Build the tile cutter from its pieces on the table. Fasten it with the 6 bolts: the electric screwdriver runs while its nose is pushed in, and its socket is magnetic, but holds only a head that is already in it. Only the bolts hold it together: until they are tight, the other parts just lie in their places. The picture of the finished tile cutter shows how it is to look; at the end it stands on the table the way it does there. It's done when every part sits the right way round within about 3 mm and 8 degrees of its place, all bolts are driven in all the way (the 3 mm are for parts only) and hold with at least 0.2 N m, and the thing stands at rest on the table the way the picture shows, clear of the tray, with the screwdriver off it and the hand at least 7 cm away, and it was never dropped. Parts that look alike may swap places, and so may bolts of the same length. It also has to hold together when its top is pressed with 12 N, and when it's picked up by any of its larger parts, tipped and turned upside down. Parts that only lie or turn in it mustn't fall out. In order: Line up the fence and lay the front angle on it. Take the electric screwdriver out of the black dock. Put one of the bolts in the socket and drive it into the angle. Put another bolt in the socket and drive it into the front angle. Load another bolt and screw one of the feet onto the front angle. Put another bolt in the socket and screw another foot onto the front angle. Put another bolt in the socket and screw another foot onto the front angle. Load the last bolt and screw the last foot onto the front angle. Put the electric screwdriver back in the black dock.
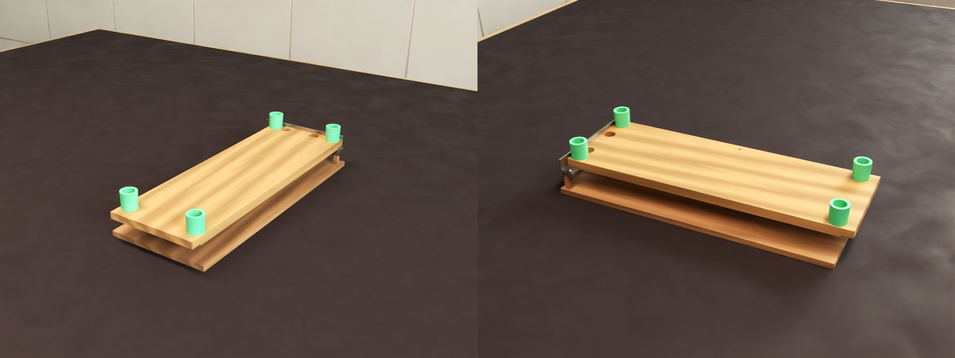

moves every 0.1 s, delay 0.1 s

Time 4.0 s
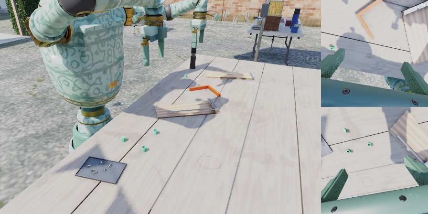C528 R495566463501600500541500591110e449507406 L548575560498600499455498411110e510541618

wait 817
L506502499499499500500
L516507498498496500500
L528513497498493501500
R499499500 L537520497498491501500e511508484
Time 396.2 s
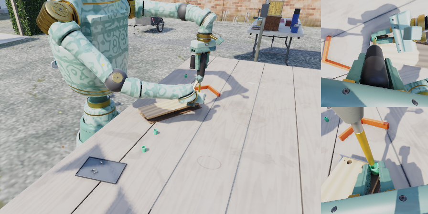C528 R548632512540551576589498454017e457584458 L547591512498600500412498453036e532536582

L499489500
L499494500
hold
hold
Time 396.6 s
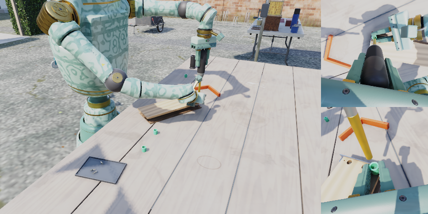C528 R548632512540551576589498454017e457584458 L547587512498600501412498453036e532533582

hold
hold
hold
hold
hold
hold
hold
hold
hold
L500498500
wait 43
R499501500500499501517
hold
hold
hold
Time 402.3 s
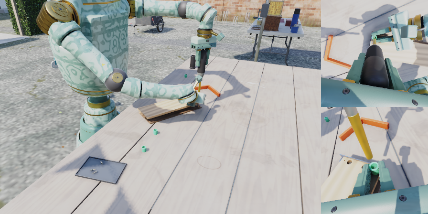C528 R548632512540551576589499454017e457584458 L547587512498600501412498453036e532533582

hold
hold
R500499501500500500500
hold
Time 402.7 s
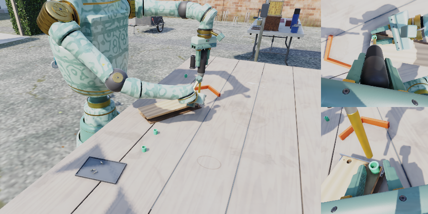C528 R547632512540551576589499455034e457584458 L547587512497600501412498453036e532533582

R499498500 L500497502
R498495498 L502494504
R496489495 L504490508
R494483491 L505485513
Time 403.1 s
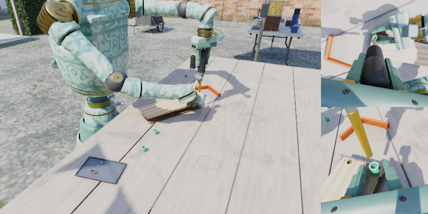C528 R547632512540551576589499454034e457584458 L547586513497600500412498453036e532533583

R490482486499500501503 L504483512
R483485479497500503500 L500482507
R476491472495501505494 L495483500
R470497466494501506500 L492483495
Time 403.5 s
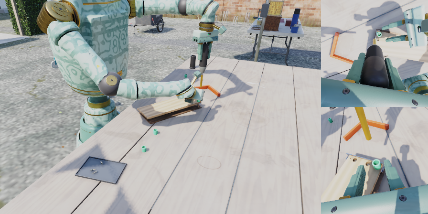C528 R543625506539553575589499454037e452584448 L549580517497600500412498453036e532529587

R466500463493501506500 L489483492
R465501463493502507500 L489484491
R465501464493502507497 L489485492
R466501463492501507507 L489485491
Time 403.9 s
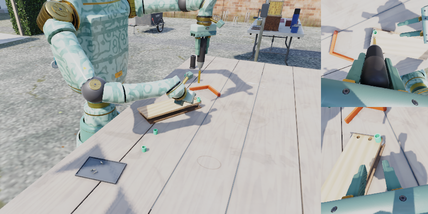C528 R530624490536564568587502451031e441582431 L545574514498600501412498453036e532524585

R466502463492501507500 L489485491
R466501463492502507500 L489484491
R464502462492502508496 L489483491
R465502462492502507500 L489483491
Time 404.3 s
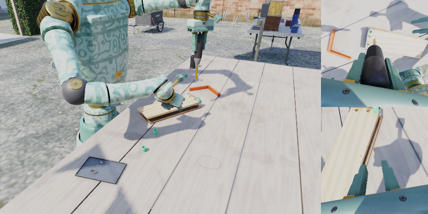C528 R515625475532575559585505448028e430577419 L541568510498600501412498453036e531520581

R466501462493502507500 L490484492
R465501462492502507500 L490484492
R464500461492502507497 L489484492
R464501460492503507500 L489484491
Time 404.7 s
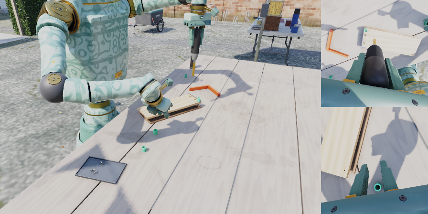C528 R501625458526584549583507444024e419570410 L537562506497600501412498453036e530515578

R465501460492503507500 L489485491
R465501461492502507500 L489484492
R465500462492502506496 L489484492
R465500463492503506500 L490484492
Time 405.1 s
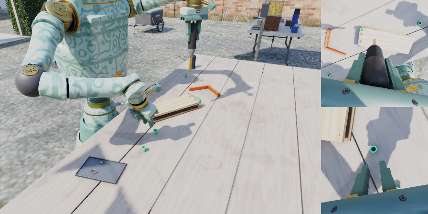C528 R486625441519591537579508440021e407562404 L532556502497600501412498453036e529510574

R465501461491503506500 L490485491
R465501461491503506500 L489484491
R465500462492503506497 L489485492
R465499462492503506507 L490486493
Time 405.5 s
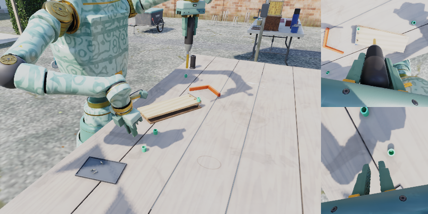C528 R471626425513596525576506435017e395554401 L528550499497600501412498453036e526505570

R466499462491503506500 L492492495
R466499462491503506500 L495499497
R465499462491503505496 L498505499
R465499463491503505500 L499509500
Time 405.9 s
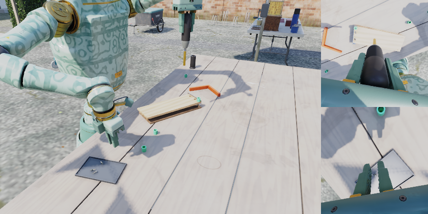C528 R457625409506599513573504431014e386546400 L525547496498600501412498453036e525502567

R470503468492503504500 L499510500
R476509473494502504500 L499511500
R484516482496501503500 L499511500
R492522491 L500510501
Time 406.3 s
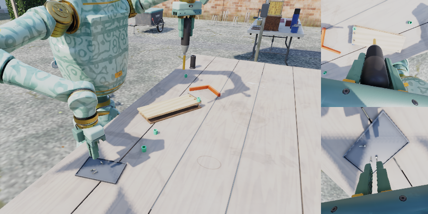C528 R444627394500600501570501428010e379540401 L524552496498600501412498453036e526505567

R497521498 L500507501
R499516500 L500505501
R499510500 L499502500
hold
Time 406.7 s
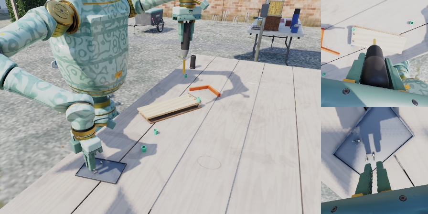C528 R442635392499600500569501428010e381544401 L525556496498600501412498453036e527508568

R500500501
hold
hold
hold
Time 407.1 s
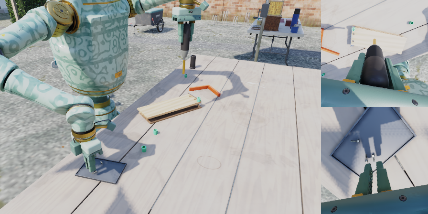C528 R442636392499600500569500428010e381544401 L525556496497600501412498453036e527508568

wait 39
R499500500499501500500
R500503501499502500500
R500506501500504500503
R500510501500505500503
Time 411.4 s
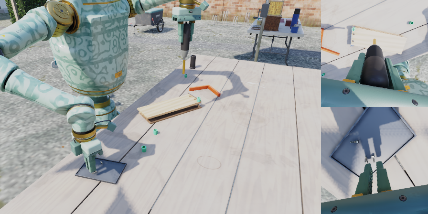C528 R442637392499600499568500427010e381545401 L525556496498600501412498453036e527508568

R499511500500505500503
R499510500500504500495
R499508501
R499505501
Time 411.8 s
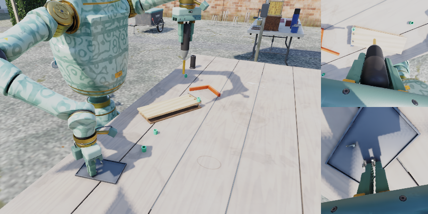C528 R442642392499600499563500422005e382547401 L525556496498600501412498453036e527508568

R500502500
R500502500
L500499500
hold
hold
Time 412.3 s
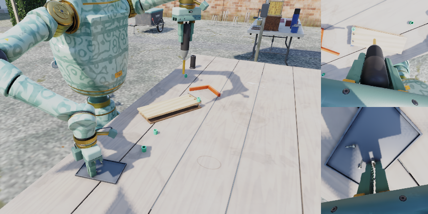C528 R442642392499600499563500422005e383548401 L525556496498600501412498453036e527508568

R500502500500500500497
hold
hold
hold
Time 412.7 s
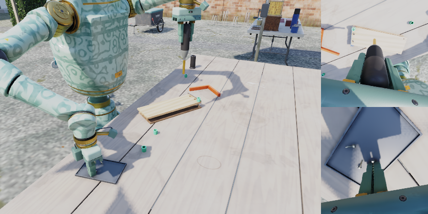C528 R442642392499600499563500422002e383548401 L525556496498600501412498453036e527508568

hold
hold
R500502500500500500507
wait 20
R500501500
R500497500
R500491500
R500480500
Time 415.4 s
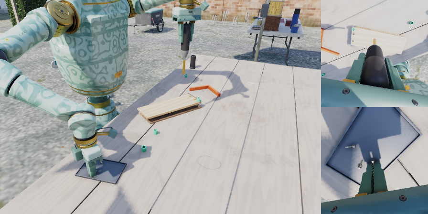C528 R442642392499600500563500422002e383548401 L525556496497600501412498453036e527508568

R500472502500500499500
R505472508503499498500 L499498501
R513476516507499496500
R523482525510498493500
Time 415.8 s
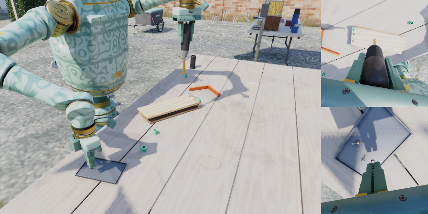C528 R443632394501600501563500423002e380542401 L525556496498600501412498453036e527508568

R530487534513496491500
R534489540516495489500
R535489541516496488500
R536490542516496487500
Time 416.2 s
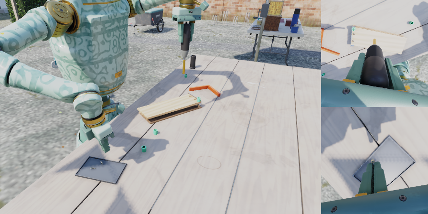C528 R454626407512598519567506426002e382544401 L525556496498600501412498453036e527508568

R537489542516496486500
R536489541516496486500
R536489541516496487500
R536489541516497487500
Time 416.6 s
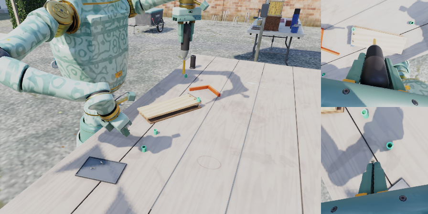C528 R470622425528587541573509433002e387550401 L525556496498600501412498453036e527508568

R536488541515497486500
R536487541515497485500e518521505 L497499497
R535487540515497486500 L495501493
R534487539515498486500 L492503485
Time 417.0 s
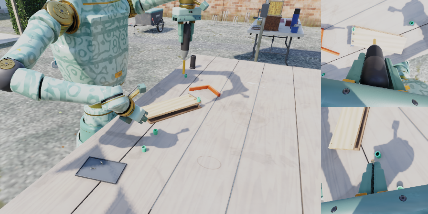C528 R486617442540568561578509439002e395559402 L524556495497600501412498453036e527508567

R534487540515498485500 L489504479
R534487539514499485500 L487505476
R534487538514499485500 L486506475
R533487537514499485500 L486506475
